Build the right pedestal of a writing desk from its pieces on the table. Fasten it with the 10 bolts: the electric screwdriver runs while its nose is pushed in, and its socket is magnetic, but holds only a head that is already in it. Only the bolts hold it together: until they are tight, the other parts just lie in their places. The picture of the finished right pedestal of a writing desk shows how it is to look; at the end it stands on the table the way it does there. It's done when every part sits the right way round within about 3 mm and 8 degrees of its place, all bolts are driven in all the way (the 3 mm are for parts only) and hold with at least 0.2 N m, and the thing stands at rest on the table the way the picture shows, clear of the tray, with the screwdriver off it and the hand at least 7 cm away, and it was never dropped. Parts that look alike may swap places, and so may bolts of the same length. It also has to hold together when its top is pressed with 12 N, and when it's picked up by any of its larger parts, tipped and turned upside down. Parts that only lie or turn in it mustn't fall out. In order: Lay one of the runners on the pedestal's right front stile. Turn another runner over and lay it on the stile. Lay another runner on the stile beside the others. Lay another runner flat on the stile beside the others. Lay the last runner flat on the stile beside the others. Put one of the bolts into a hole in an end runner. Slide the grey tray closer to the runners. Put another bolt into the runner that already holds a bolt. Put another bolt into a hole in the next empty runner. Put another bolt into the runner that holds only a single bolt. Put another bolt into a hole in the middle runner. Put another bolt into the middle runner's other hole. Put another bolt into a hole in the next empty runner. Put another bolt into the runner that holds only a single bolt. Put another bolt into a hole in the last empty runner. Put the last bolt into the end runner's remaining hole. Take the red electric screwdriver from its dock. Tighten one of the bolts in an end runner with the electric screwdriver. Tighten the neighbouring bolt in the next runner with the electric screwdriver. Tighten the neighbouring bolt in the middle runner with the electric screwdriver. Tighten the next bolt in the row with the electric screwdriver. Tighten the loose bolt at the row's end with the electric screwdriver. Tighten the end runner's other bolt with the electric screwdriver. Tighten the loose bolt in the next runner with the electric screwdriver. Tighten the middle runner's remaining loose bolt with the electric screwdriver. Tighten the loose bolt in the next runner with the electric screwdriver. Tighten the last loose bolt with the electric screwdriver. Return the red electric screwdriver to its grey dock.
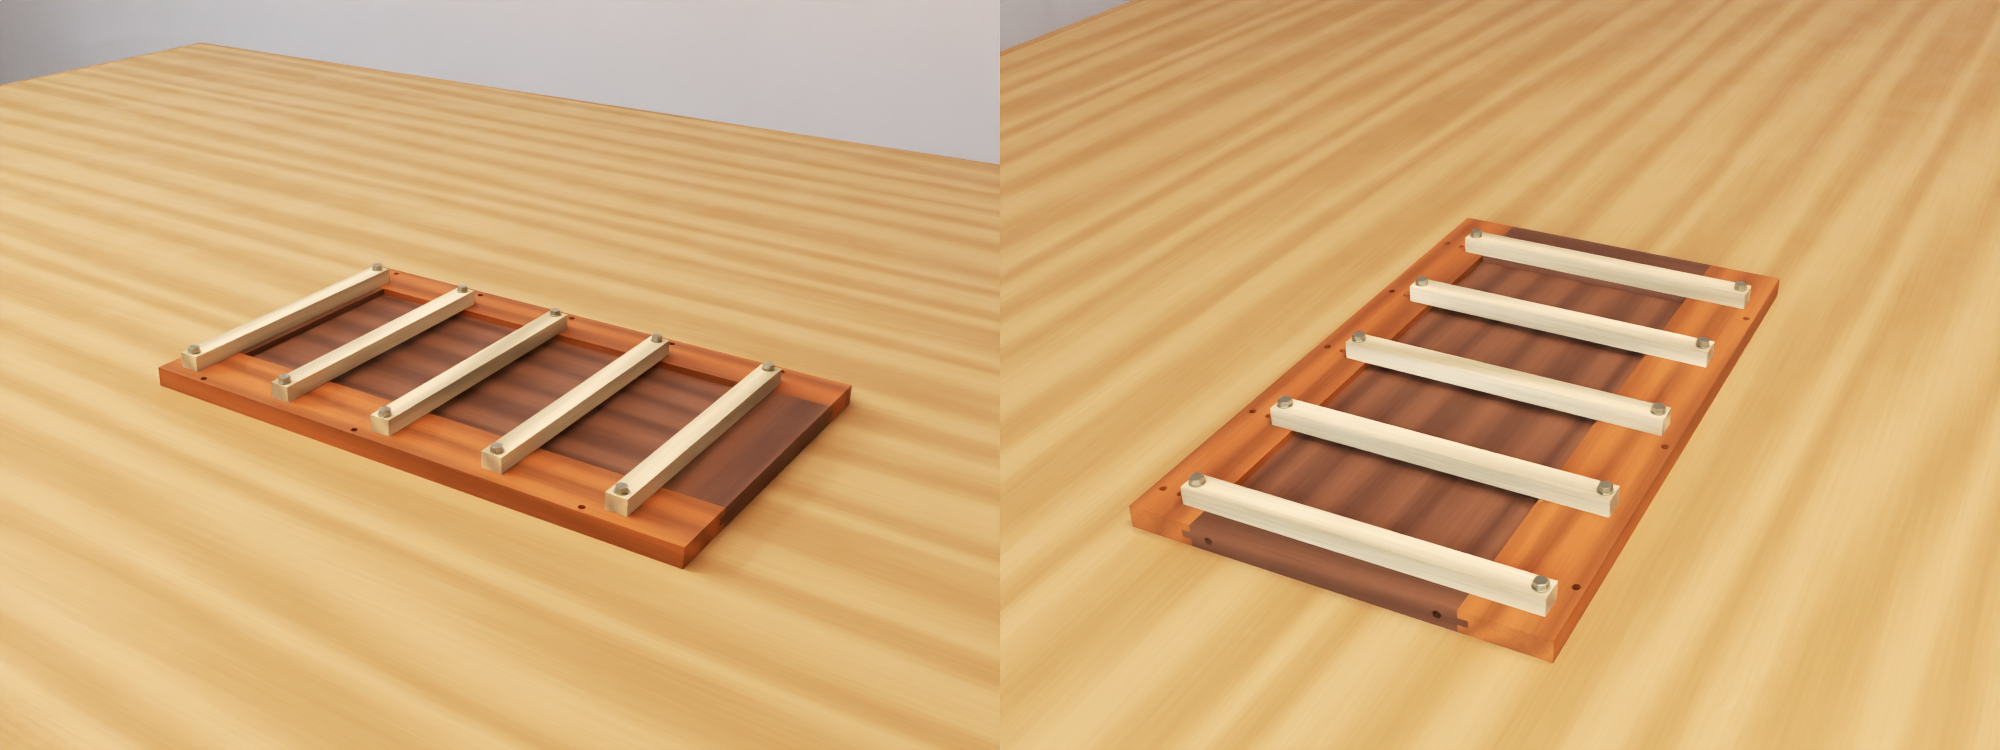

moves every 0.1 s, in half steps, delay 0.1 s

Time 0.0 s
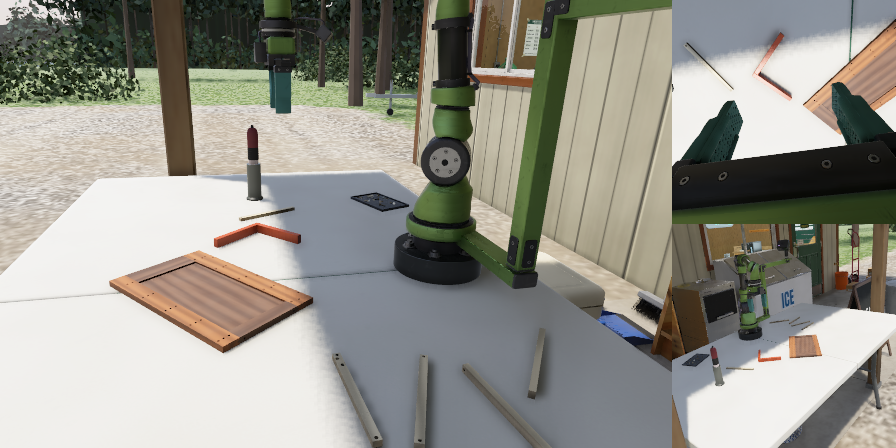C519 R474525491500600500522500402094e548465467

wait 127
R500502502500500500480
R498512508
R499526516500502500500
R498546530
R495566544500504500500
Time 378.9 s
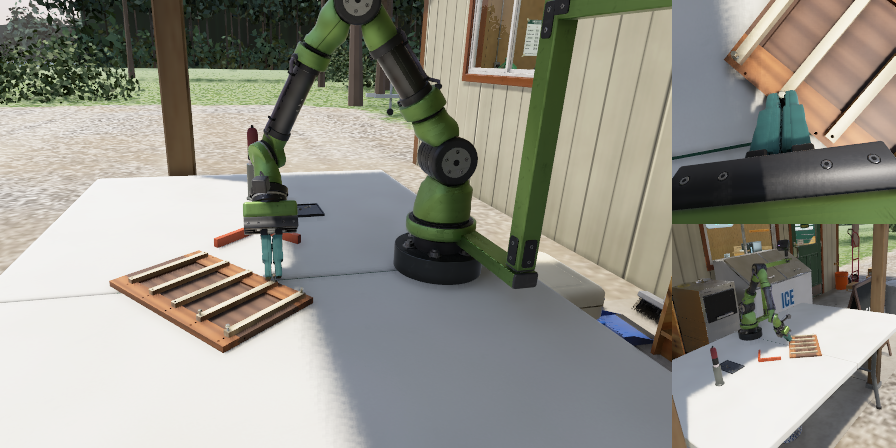C519 R476591438510583444402500482006e510478460

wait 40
R500500500500500500514
R500500500500500500507
hold
hold
hold
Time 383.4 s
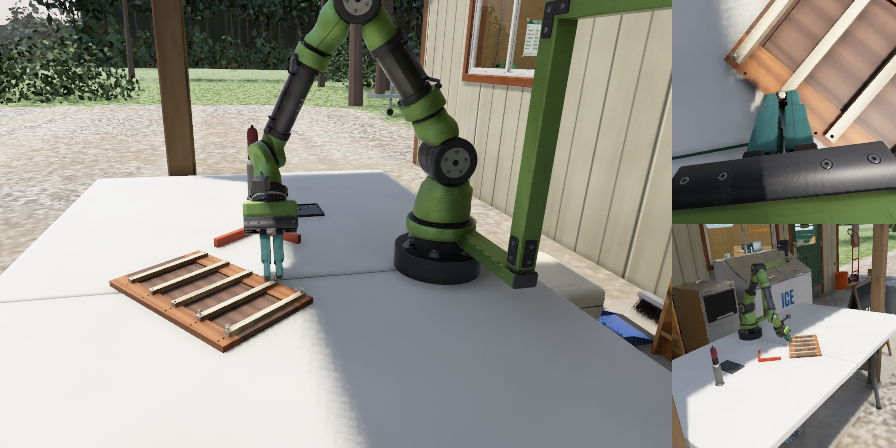C519 R476591438510583444402500482013e510478461

hold
hold
R500496500
R500490500
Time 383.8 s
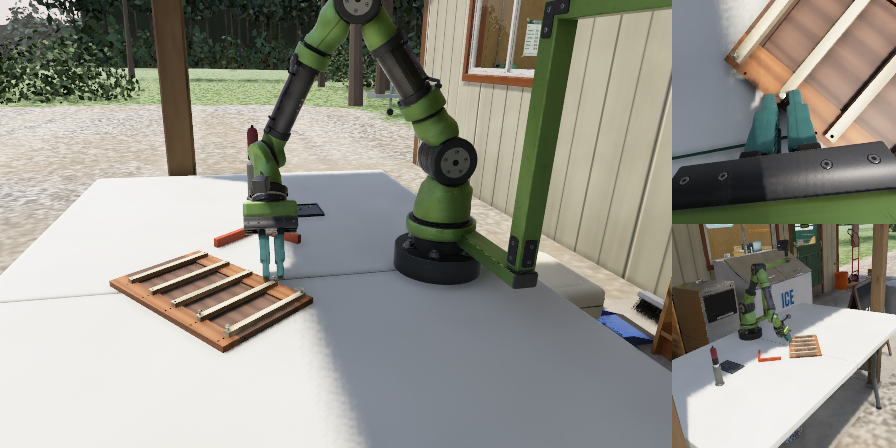C519 R476591438510583444402500482013e510478461

R500480502500502500500
R499474504500506498503
R495472515500518490500
R488476528501532484500
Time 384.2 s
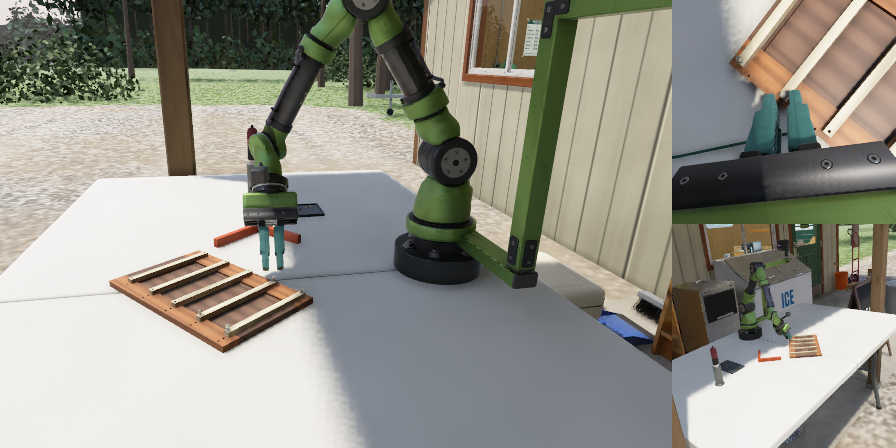C519 R476586439509583444401501486013e513476461

R483486546503550476500
R480494559502564470496
R479500567499570465500
R478502569497572463500
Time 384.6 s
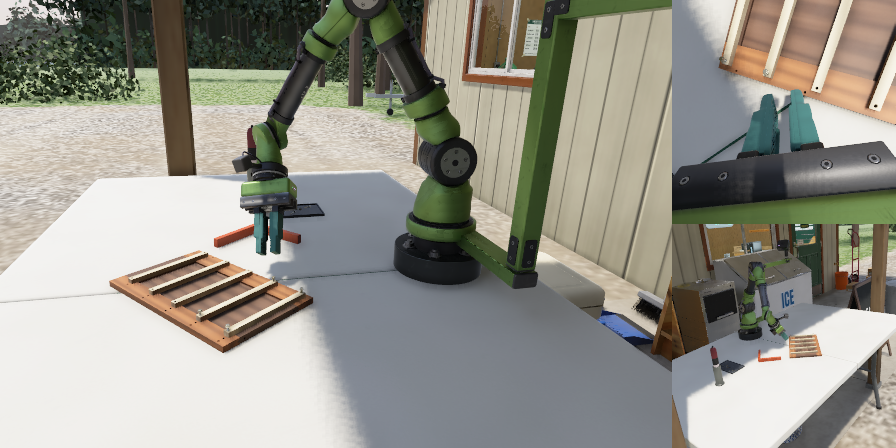C519 R472584450503582443405520525016e514475462

R478502571495574462506
R480502571495574462500
R483502574493574462500
R487502575491572462500
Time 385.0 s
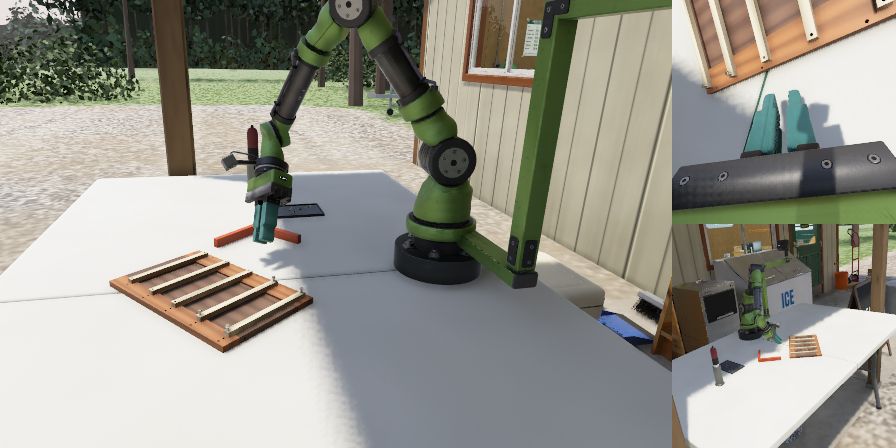C519 R467584465494580441441545567012e509478466

R493504576487572461500
R499504577485572460500
R503504578485572460500
R507504579483570460500
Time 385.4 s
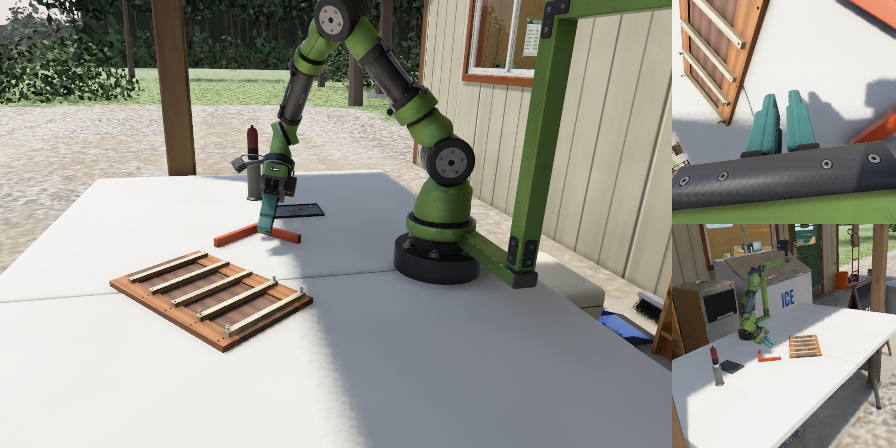C519 R466585482485578439499561579012e504482471

R505504576481570460500
R502504574480568459500
R503504578476568458500
R506504583476568458500
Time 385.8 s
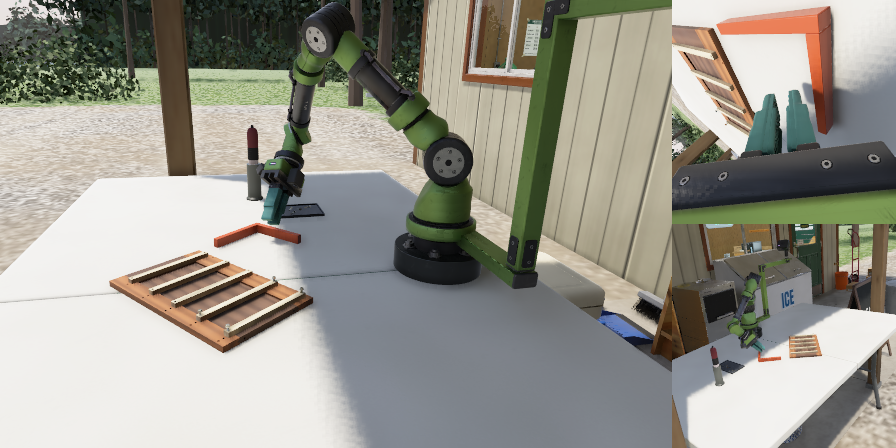C519 R467585498477575438554563556012e498489478

R512502586474566458500
R515500587472564458500
R519500589470564457500
R521504590470564457500
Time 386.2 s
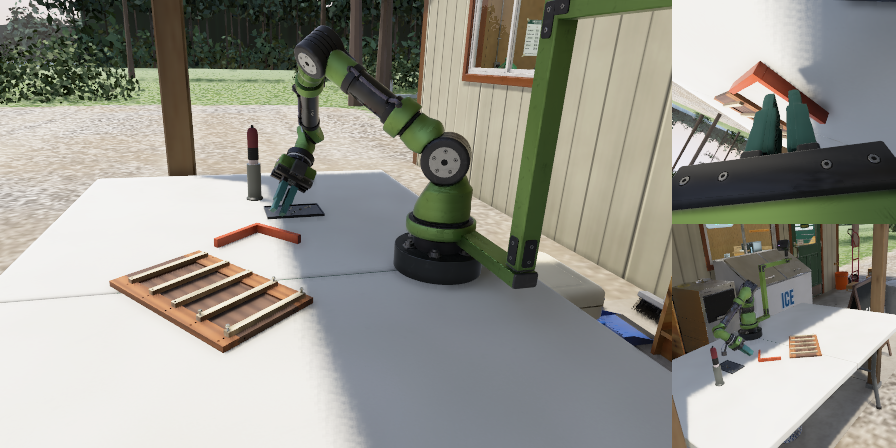C519 R470586517469571437589546508012e494498489

R521506588467562459500
R518506583467560461500
R515510570472550466500
R510514555477536473500
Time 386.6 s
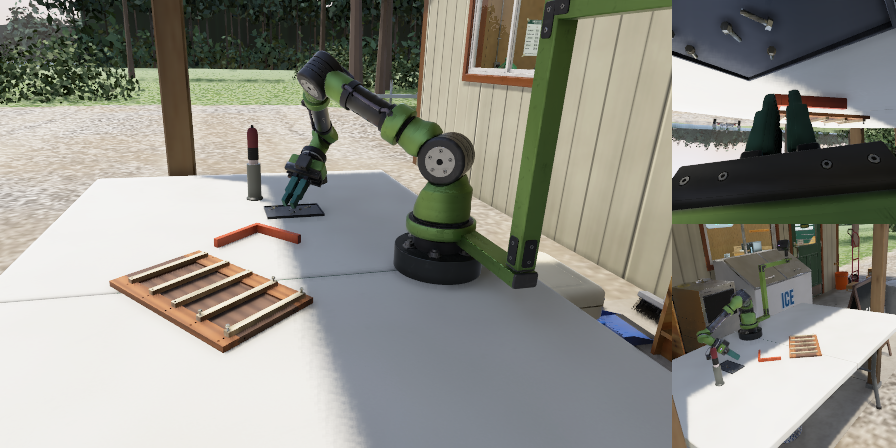C519 R474587535461566436590513459012e494509503

R505512536485522483500
R502510519493512493500
R501506506
hold
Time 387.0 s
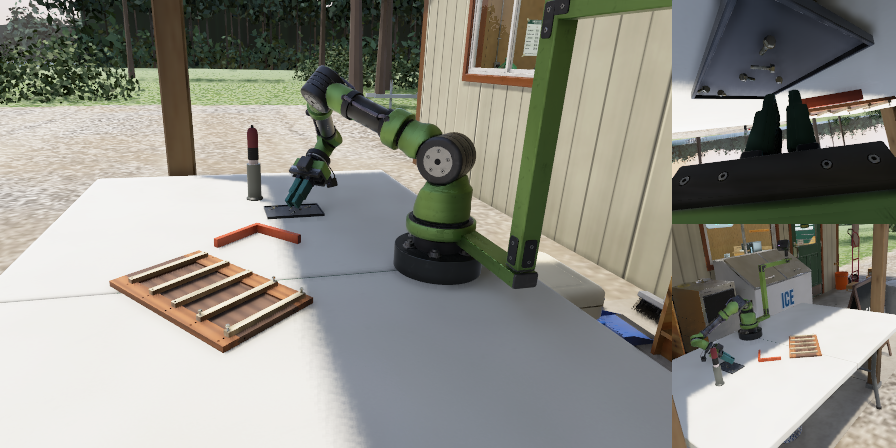C519 R475589542459564436584499445012e495516510

hold
hold
hold
hold
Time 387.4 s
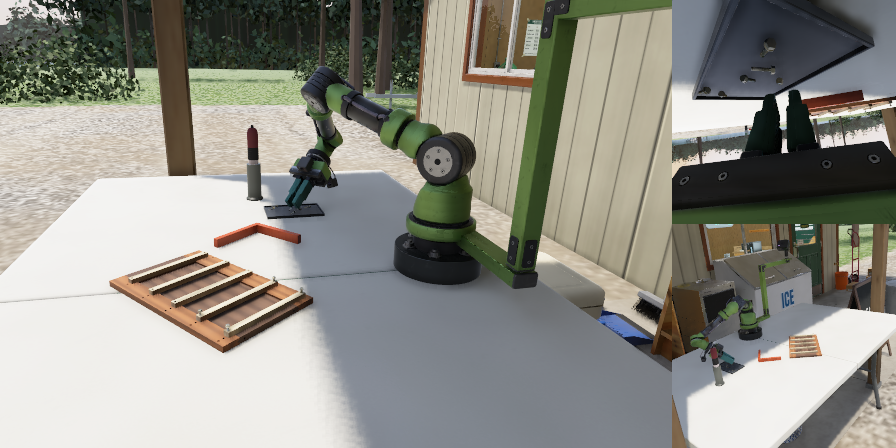C519 R475589542459565436584499445012e495516510

hold
hold
hold
hold
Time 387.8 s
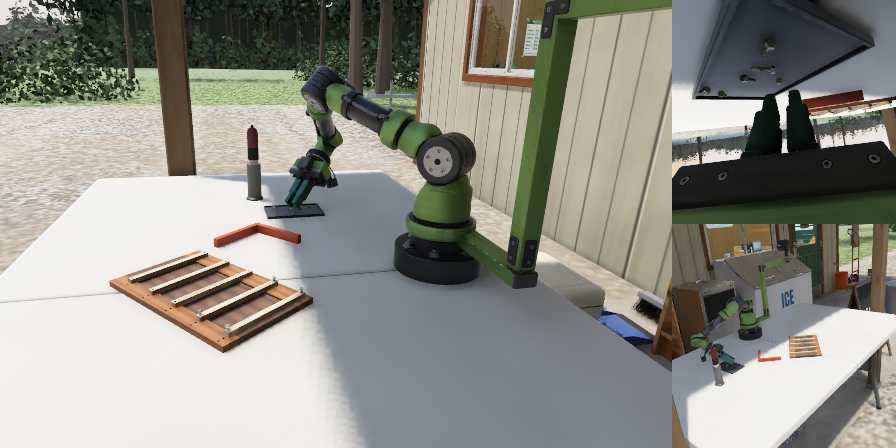C519 R475589542459565436584499445012e495516510

hold
hold
hold
hold
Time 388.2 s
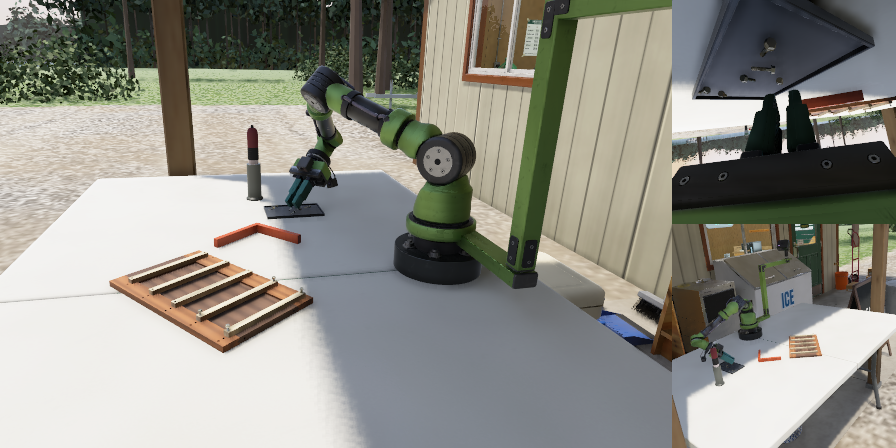C519 R475589542459565436584499445012e495516510

hold
hold
hold
hold
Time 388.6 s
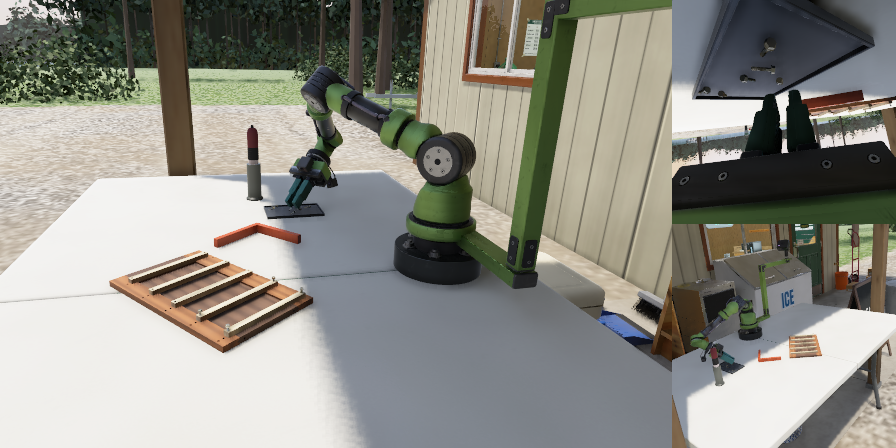C519 R475589542459565436584499445012e495516510

hold
hold
R500502500
hold
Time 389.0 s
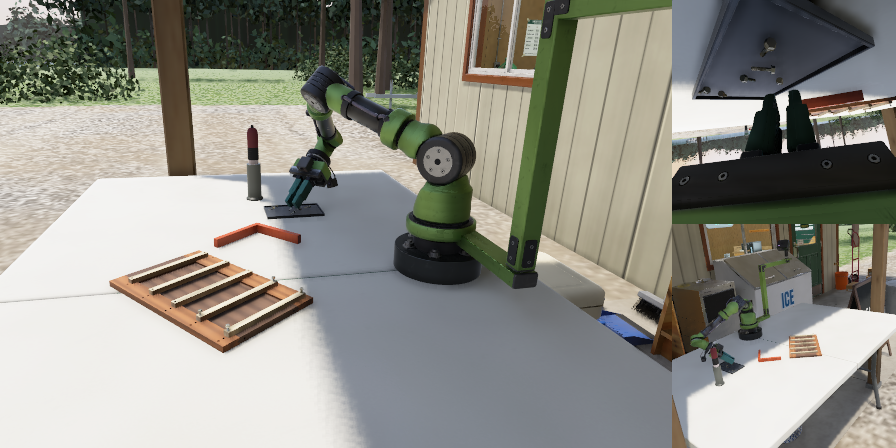C519 R475589542459565436584499445012e495516510

R500504500
R500506500
R500508500
R500508500
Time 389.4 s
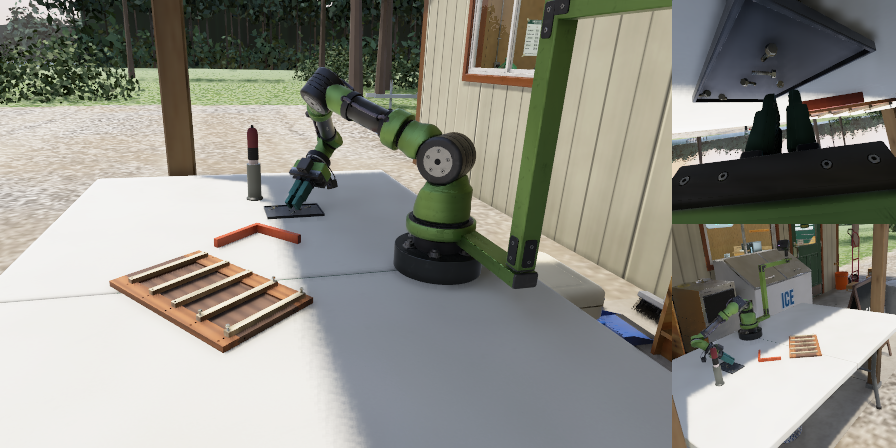C519 R475590542459565436584499445012e495516510

R500508500
R500508500
R500506500
R500506500
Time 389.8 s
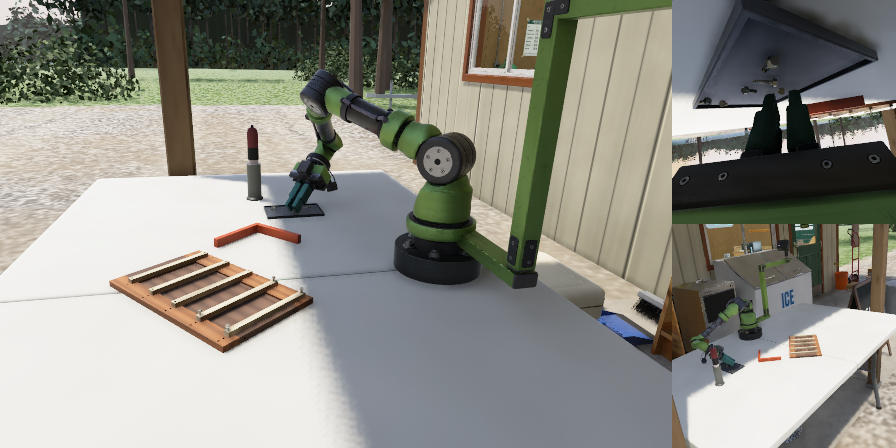C519 R475592542459565436584499445012e495518511

R500508500
R500508500500500500488
hold
R500500500
hold
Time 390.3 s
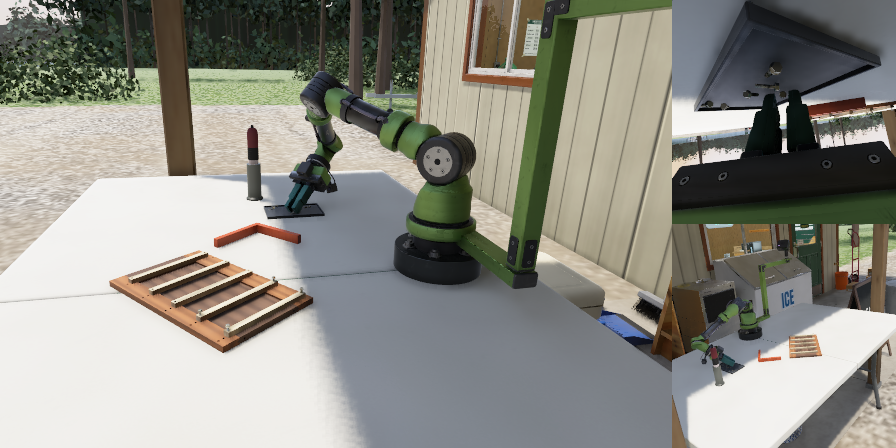C519 R475593542458564436584500445012e495519511

hold
hold
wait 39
R500498498
R500494498
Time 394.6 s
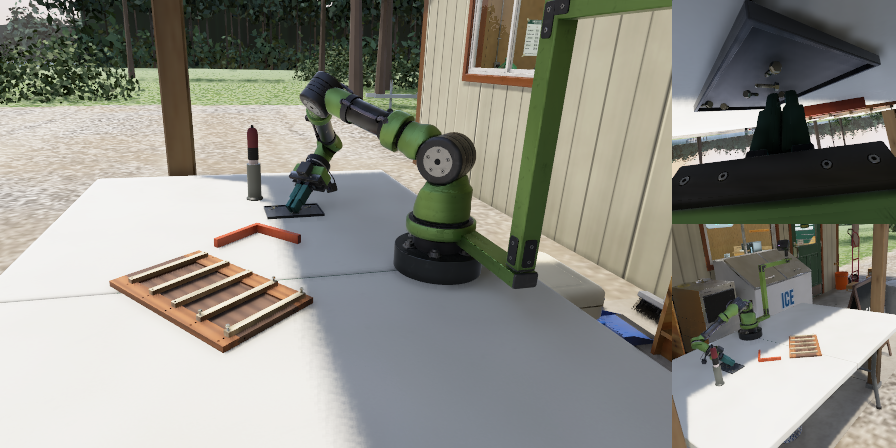C519 R475593542459564436584499445006e495518511

R498486498502498502500
R497478495504496503500
R493474486507488507500
R485476473515476515500
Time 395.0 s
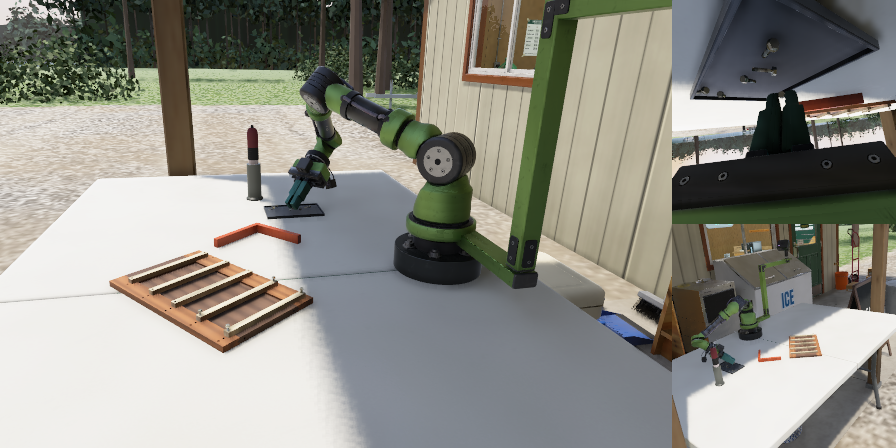C519 R474589541459565436585502447006e495516510

R474482458526462523500
R464490446533450531500
R459496437534440535500
R459498431534434535500
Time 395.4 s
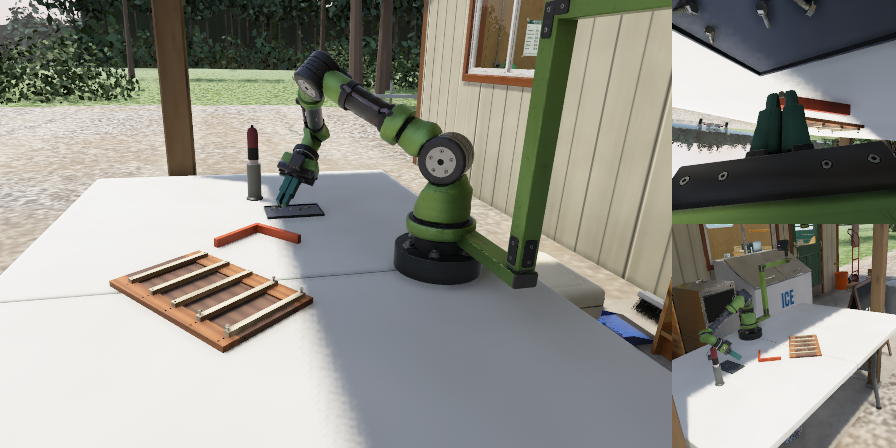C519 R468586531465570438594527478006e493509501

R459498429533432537500
R461500431531432537500
R463500431528430536500
R465500430526428534500
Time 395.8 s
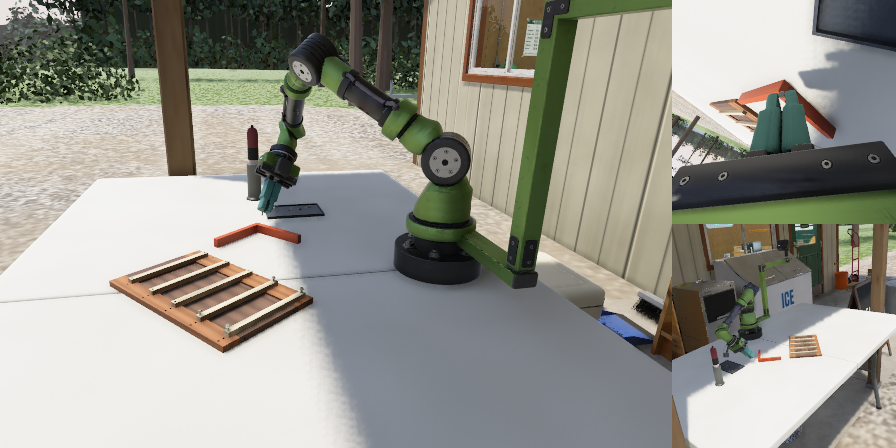C519 R460586516477577441580550534006e491501488

R467500430524428533500
R471498429520428533500
R472498427518426532500
R470498425516424532500
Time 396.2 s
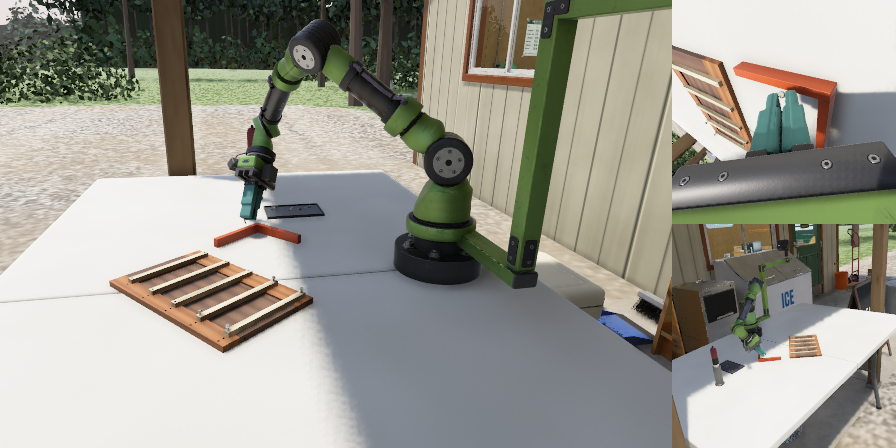C519 R453586501488582444535556575006e492496478

R468500424512424531500
R470500423511424529500
R475498422509422528500
R477498422505422527500
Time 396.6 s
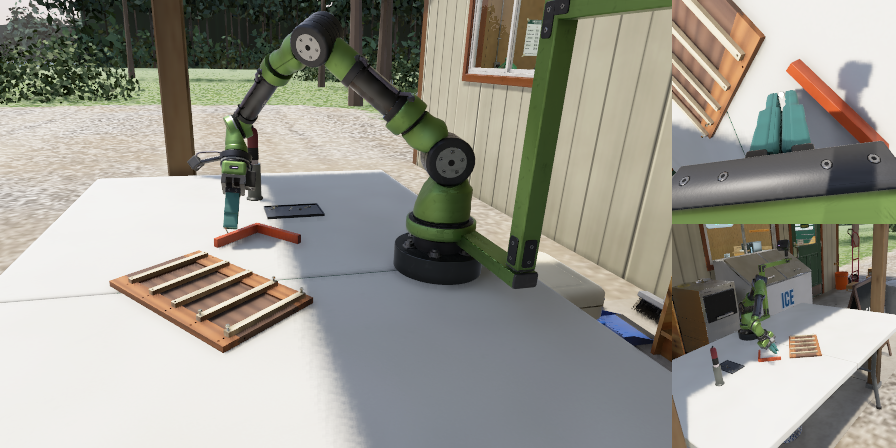C519 R446586484500586449475549583006e493493471

R479500422503422527500
R477500418499422524500
R478498416497420524500
R482496417495420524500
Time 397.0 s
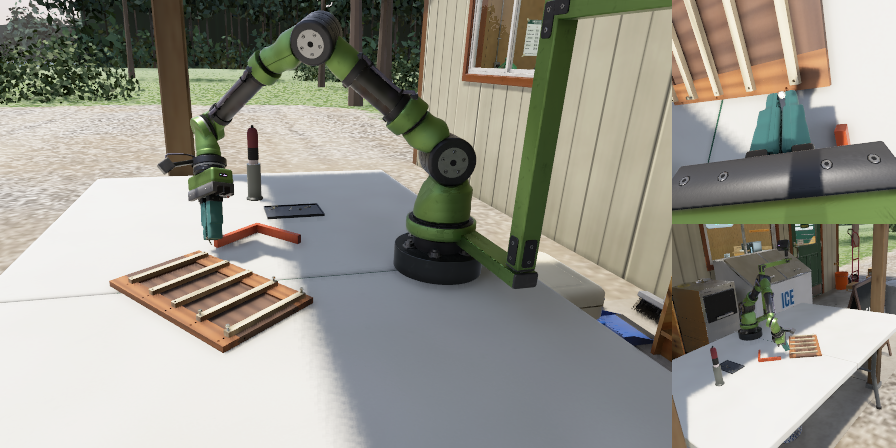C519 R442586467512588454425539553006e493492465

R484496415491420523500
R485500411488422520500
R487502410486422520500
R492502409484420517500
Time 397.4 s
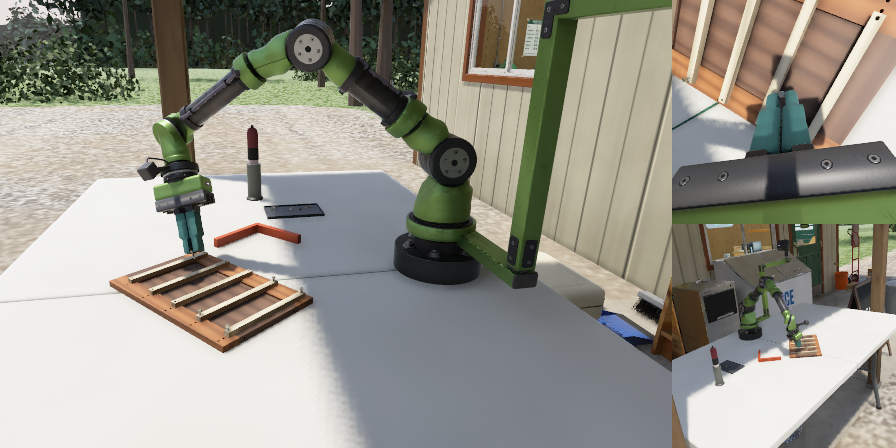C519 R438585448524588459403526498006e491495461

R493500411482422517500
R495502411478424516500
R496504416479430514500
R495508432482442511500
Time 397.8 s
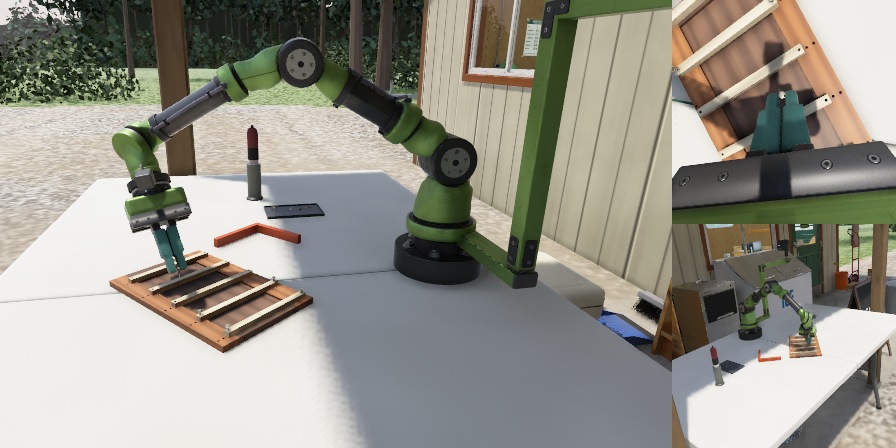C519 R437586429536586464419510442006e487502456

R496510450486460507500
R497512475491478504500
R498508489
R498504498498498500500
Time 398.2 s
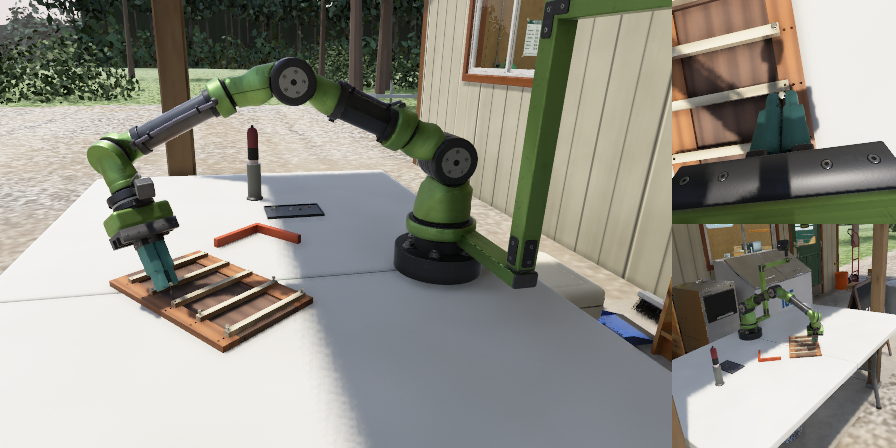C519 R436588420541585467437501423006e483509453

hold
hold
hold
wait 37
R505500497502498500500
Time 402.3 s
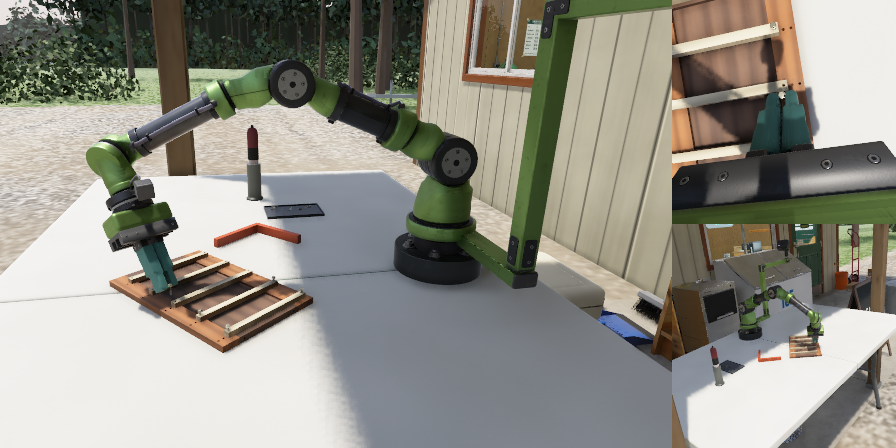C519 R436588420542584467437500422006e483510453

R510502492
R510502490500500502500
R510502490500500502500
hold
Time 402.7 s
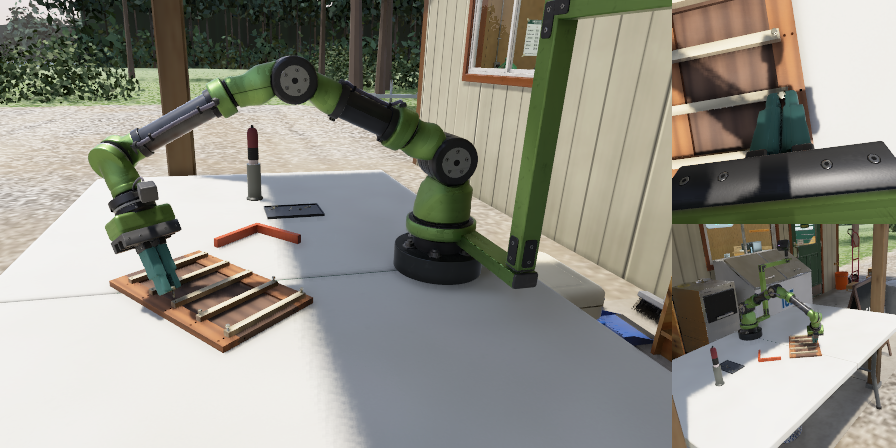C519 R438588419541585467437500422006e484509452

R502502498
R500504500
hold
hold
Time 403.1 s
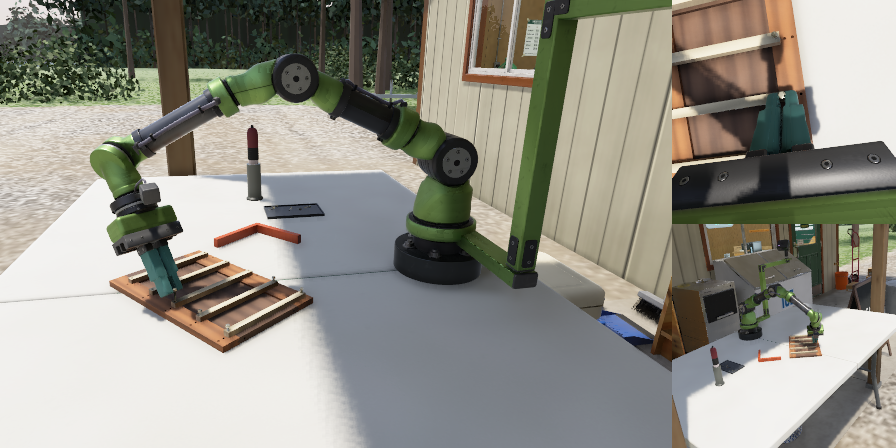C519 R438589418541585468438500422006e484508451

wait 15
R500500500502498502500
R500500500503498505500
R500502500503498505500
hold
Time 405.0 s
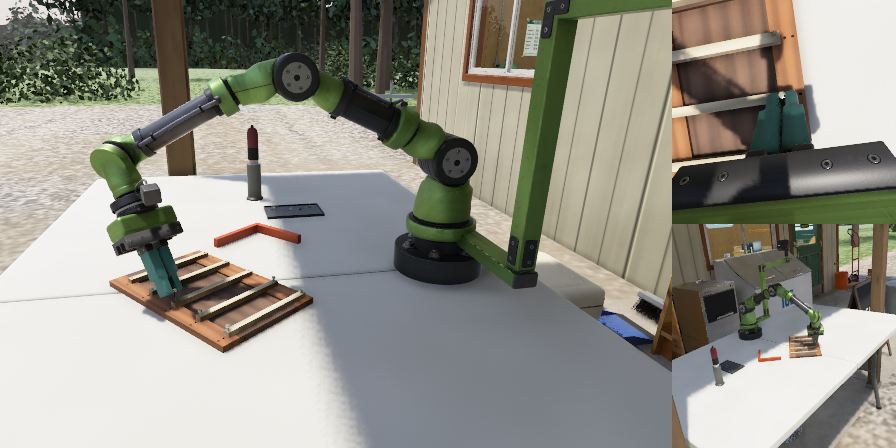C519 R438589418540586469438500421006e485507451

R500502500502500500500
R500502500
R500504500
hold
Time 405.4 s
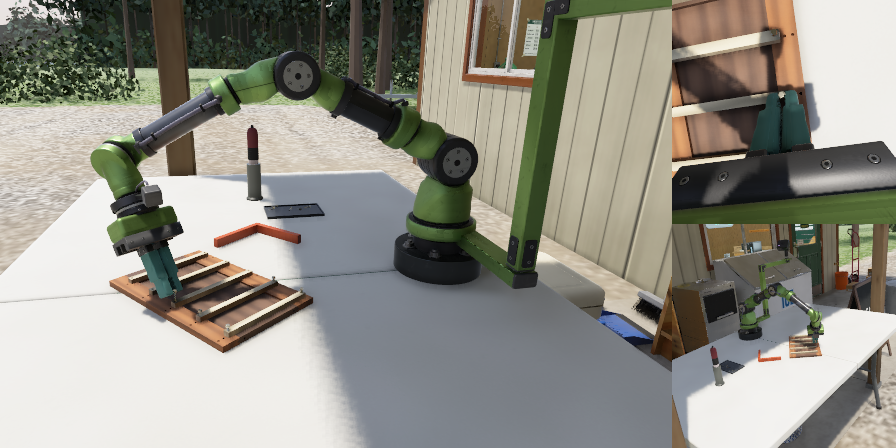C519 R438589418539587470439501421006e485507450

R500504500
hold
R500504500
R500506500
R500508500
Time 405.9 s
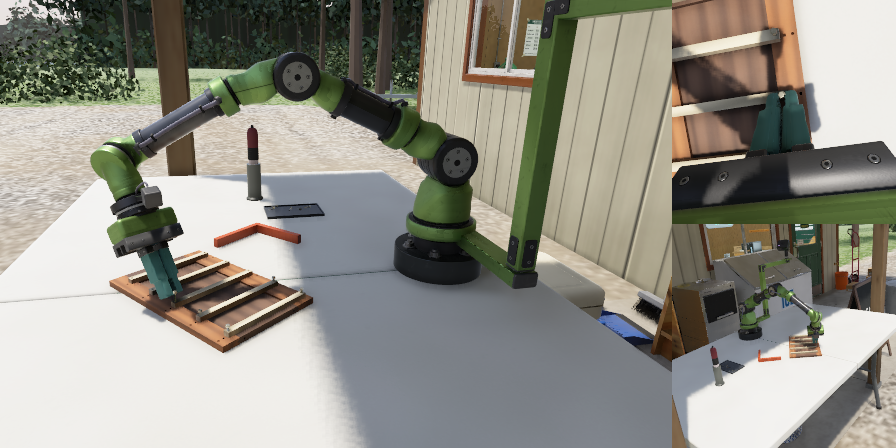C519 R438590418539587470439501421006e485507450

R500500500
hold
hold
hold
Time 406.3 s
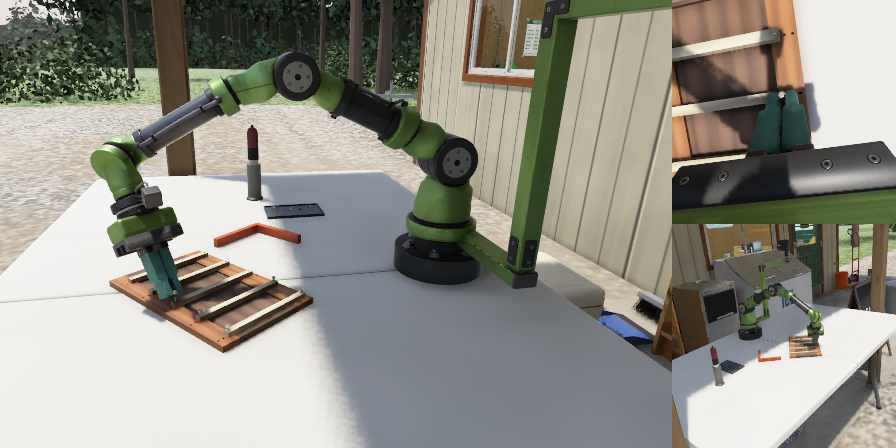C519 R438590418539587470439501421006e485507450

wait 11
R500498500
R500496500
R500496500
hold
hold
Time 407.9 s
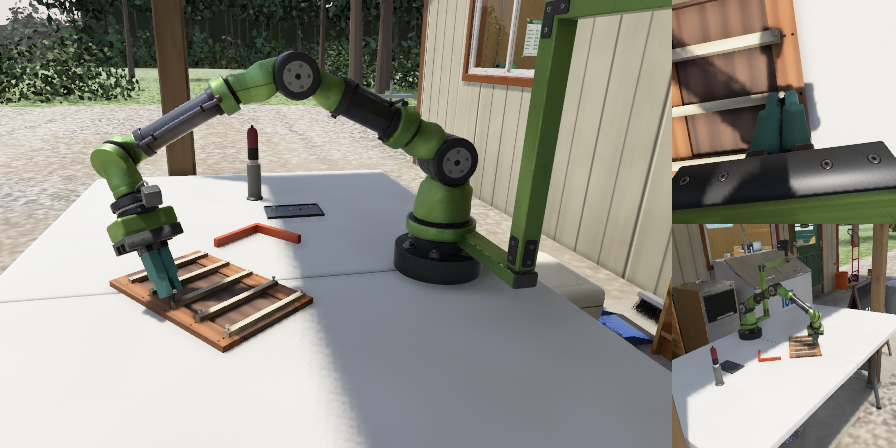C519 R438589418539587470439501421006e485507450

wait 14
R500500500498502498500
R500500500498504498500
R502502500498504498500
R502502500498506498500
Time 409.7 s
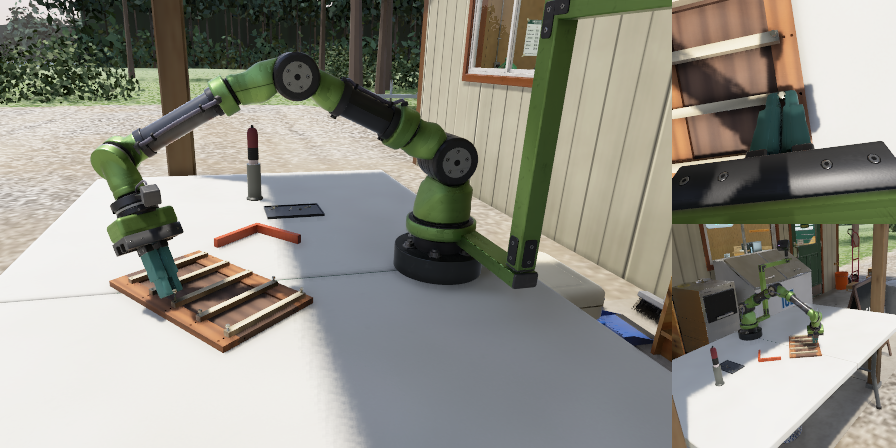C519 R438589418540586469437501422006e485507451

R500502500498506498500
hold
R500502500
R500504500
